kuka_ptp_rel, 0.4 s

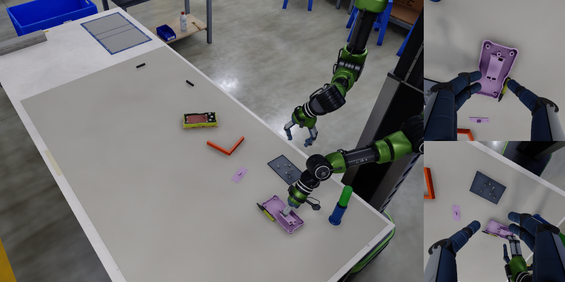R joints -23 -13 122 -40 -100 -107, 383 -166 1014, 1 1 -100, -50 87 1, 48, tips 0 -33 146, 12 32 147, -12 32 147. L joints -29 14 63 -24 -45 -126, 541 -23 846, -2 -15 -99, 99 17 -5, 44, tips 0 31 146, 12 -30 147, -12 -30 147. Torso joints 796. Base. Camera 1222 373 1995, -42 -55 -73, -79 61 0

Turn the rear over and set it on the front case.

R: GRIP(48.4)
L: PTP_REL {A1 -2.57, A2 1.48, A3 -3.62, A4 -4.41, A5 1.75, A6 -2.51}
L: GRIP(43.3)
